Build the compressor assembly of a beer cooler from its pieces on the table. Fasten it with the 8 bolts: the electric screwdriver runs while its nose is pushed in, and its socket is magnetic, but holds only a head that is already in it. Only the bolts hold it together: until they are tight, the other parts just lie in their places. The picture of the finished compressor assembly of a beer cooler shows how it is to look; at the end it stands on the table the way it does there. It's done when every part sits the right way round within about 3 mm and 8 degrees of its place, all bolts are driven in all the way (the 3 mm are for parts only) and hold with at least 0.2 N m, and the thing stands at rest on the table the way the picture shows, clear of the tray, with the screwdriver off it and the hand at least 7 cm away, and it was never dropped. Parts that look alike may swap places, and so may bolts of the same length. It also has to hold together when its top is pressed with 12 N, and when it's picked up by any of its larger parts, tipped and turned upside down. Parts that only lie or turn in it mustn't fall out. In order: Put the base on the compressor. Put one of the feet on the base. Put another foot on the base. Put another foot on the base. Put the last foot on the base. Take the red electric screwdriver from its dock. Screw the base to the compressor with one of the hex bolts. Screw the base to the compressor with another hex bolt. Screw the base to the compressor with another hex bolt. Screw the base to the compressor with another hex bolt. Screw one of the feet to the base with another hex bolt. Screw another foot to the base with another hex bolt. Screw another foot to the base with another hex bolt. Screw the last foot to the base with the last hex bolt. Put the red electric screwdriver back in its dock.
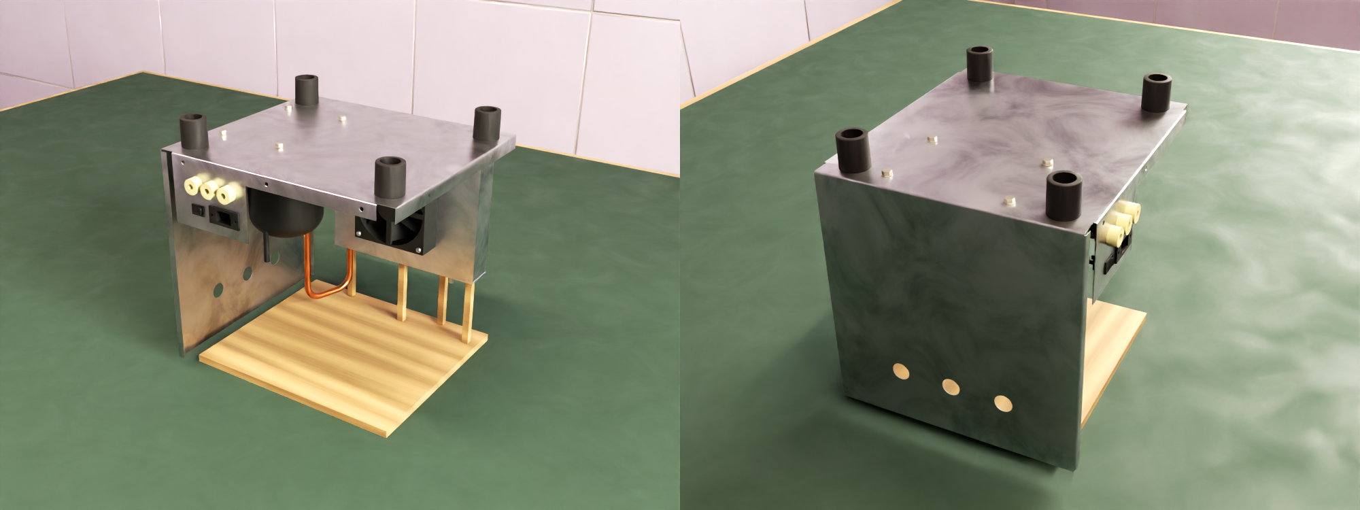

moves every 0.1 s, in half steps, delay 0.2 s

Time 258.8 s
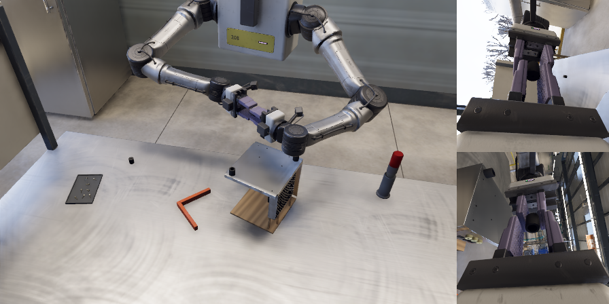C540 R521666499563500422500400500033e419655569 L522667499440499580501600502018e617665509

hold
hold
hold
hold
hold
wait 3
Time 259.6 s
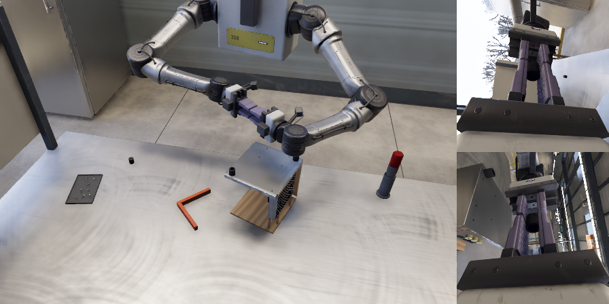C540 R521667499563500422500400500019e420655569 L522667499440499580501600502018e617665509

hold
hold
hold
hold
hold
hold
hold
hold
L500500500500500500514
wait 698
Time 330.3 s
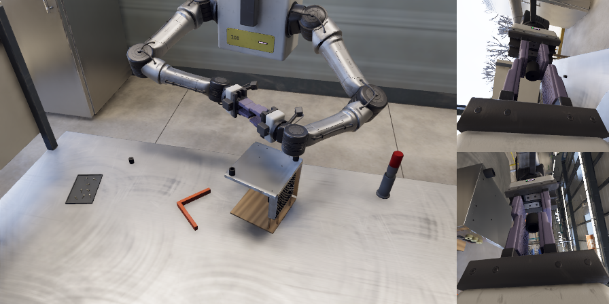C540 R521666499563500422500400500019e419655569 L522667499440499580501600502032e617665509

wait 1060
R492500509500498500500 L509500487e499510504
R481502523503496500500 L526502469
R491508513509488505500 L538502453499498499500
R514514488514478508500e502452480 L544500443496498496500
R526516472518474513500 L543498450488496486500
R522514474519476520500e522406458 L536498467481494477500
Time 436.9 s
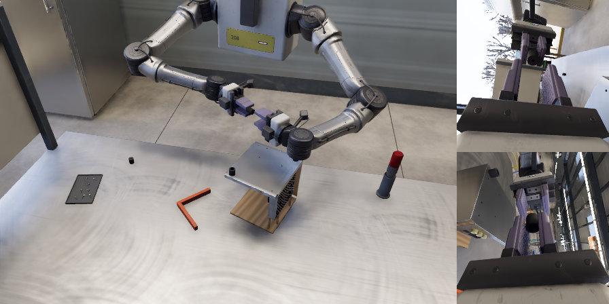C540 R518667502566503425501400497019e416653571 L526667493439499579501600501032e617665509

R513514482518480525500e527388459 L529500483478494471500
R508516488518482528500 L526502486478492471500
R507516490517484529500e543388469 L526500486478492471500
R508514491517486529500 L526500483476492473500
R505512491517488532500 L526502483475492471500
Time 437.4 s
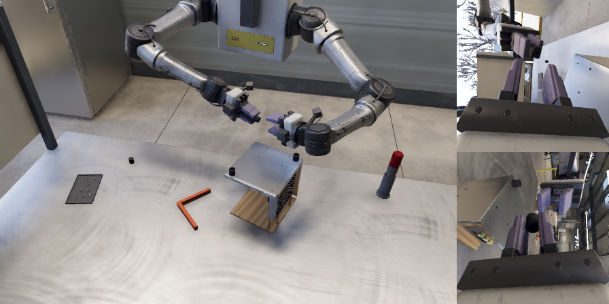C540 R523671496577527442521404483019e423630561 L536667484437524574521597486032e622658508

R503516494517490532500 L528506485478492471500
R501512496517492532500 L528498485478492471500
R501512496517492532500 L528498482478492471500
R501512496515494533500e576432494 L529498480475492471500
R501514496515494533500 L529500480475492471500
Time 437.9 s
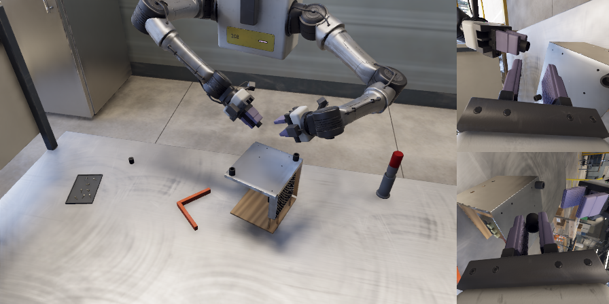C540 R525675494571555456548417473019e438605555 L543668480443555561546583469032e628648508

R501514499517496535500 L528500482478492471500
R501508496517496532500e566464496 L528496482478492471500
R501510496517496532500e558480493 L530498479478492471500
R500512497517498532500e552492494 L530496479478492471500
R501512496517498532500 L530498482478492471500
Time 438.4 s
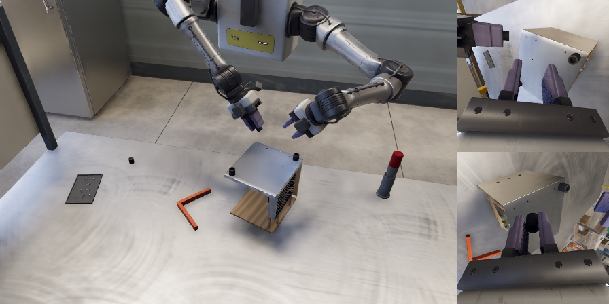C540 R525678493553579470571439465019e457591554 L550668475457579542568560457032e631642508

R501512496517498532500e549510491 L530498482476492470500
R501510496518500533500e545516490 L530496482475492471500
R503510494518500533500e545524490 L532496480476492473500
R504510493517500532500e546530488 L533496482478492471500
R505512494517500532500e545538487 L532496483478492471500
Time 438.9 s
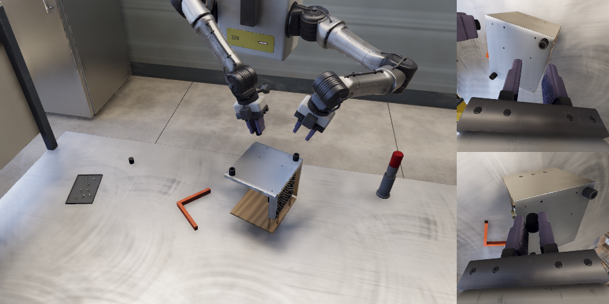C540 R525681492528595486585469458019e469592551 L558667469478595521583530453032e633637509

R506516497514500526500e531550485 L524494486481494477500
R506526497512502519500e509566484 L518496489487496482500
R501532499508502512500e495564485 L510498495493498490500
R500530500e488548489 L503500497
R500522500
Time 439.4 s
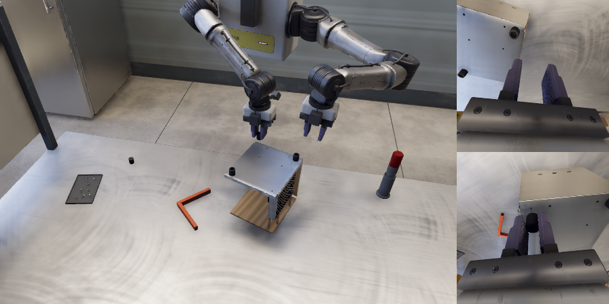C540 R527684490505600499590495456019e478604547 L565666465497600503589504455032e633635508

hold
hold
R500500500
hold
hold
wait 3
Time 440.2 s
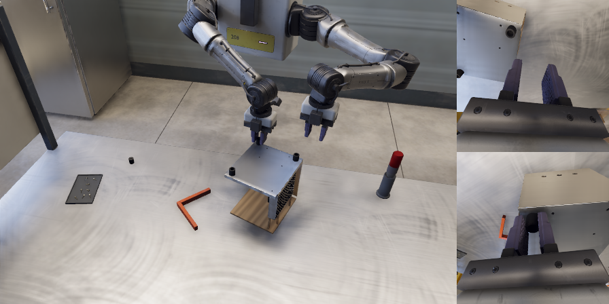C540 R527690490501600501589500455019e477611546 L566666465500600501590500455032e633634509

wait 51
R500502500
R499506499e494510500
R499508499
R497508500e491518498
R499506499 Le500494500
Re494510497
hold
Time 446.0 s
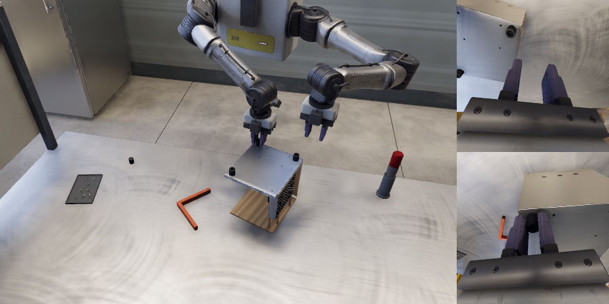C540 R526691490501600501589500455019e475613546 L566666465500600500590500455032e633635508

hold
hold
hold
hold
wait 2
R500500500500500500515
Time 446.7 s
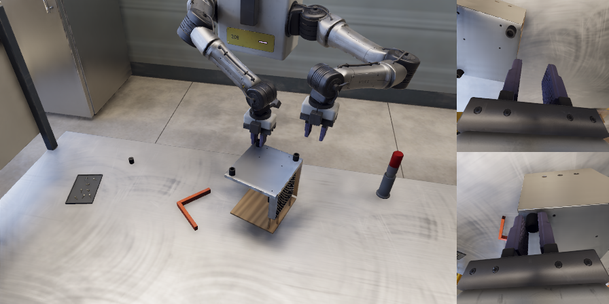C540 R527691490501600501589500455019e475615545 L566666465500600501590500455032e633633509

R500500500500500500512
hold
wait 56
R500496500
R501480501e493496502
R499464501e482494502
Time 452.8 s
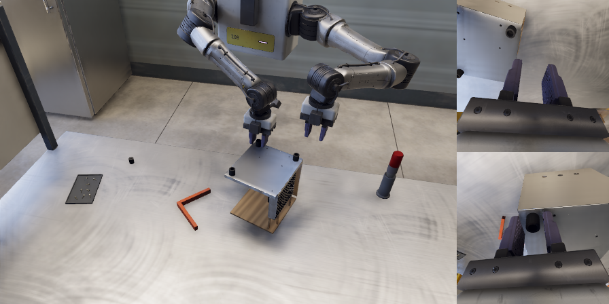C540 R527691490501600501589500455031e475615545 L566666465500600501590500455032e633633509

R475464507e453496503
R444478514
R419502520
R405516524500500500504 L499500501
R399526524
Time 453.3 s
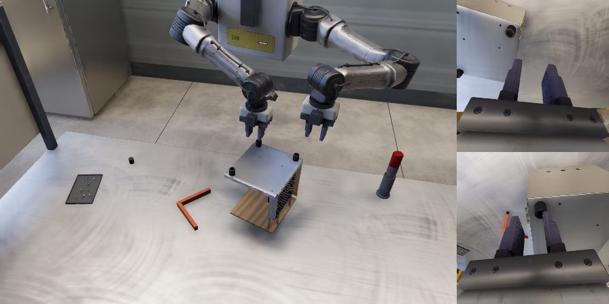C540 R521685491501600501589500455031e466613546 L566666465500600500590500456032e633634509

R398528522
R399528521
R399530521501500501505e423504527
R400532522
R403532522500500500497
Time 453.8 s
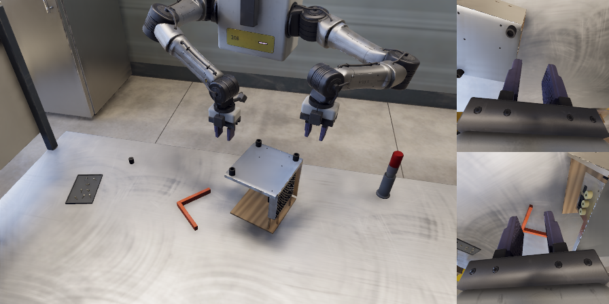C540 R495691498501600501589499455035e443613552 L566666465500600501590500455032e633634509

R403536525e433510537
R402534526
R402532524
R399532521e442514539
R400536522 Le500492500
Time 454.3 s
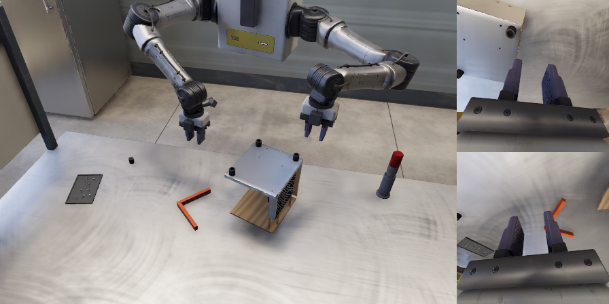C540 R472699504501600501589500455033e424615561 L566666465500600501590500455032e633635508

R403536525
R406536525e444538549
R405540526 Le500502500
R405536526e454534547
R405532521
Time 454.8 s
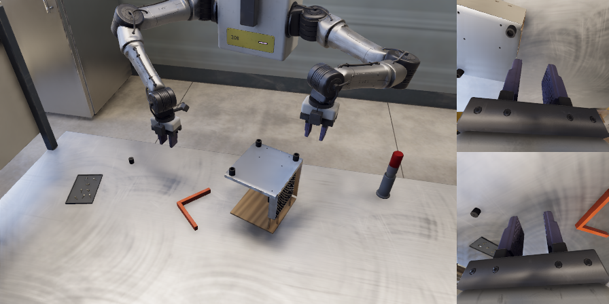C540 R446708510501600501589500455033e410621572 L566666465500600500590500455032e633634508

R405540524
R405536526
R406538525e477522533
R413538520
R435538514
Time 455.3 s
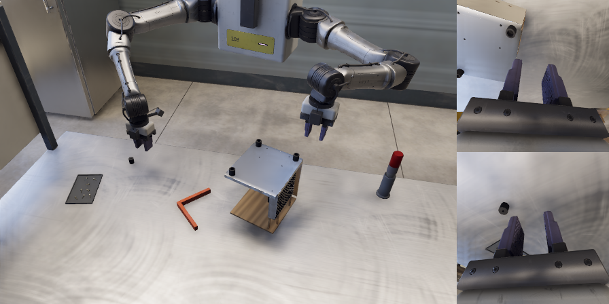C540 R420718517501600501589500455033e399629585 L566666465500600501590500455032e633634508

R464540510
R486522503
hold
hold
hold
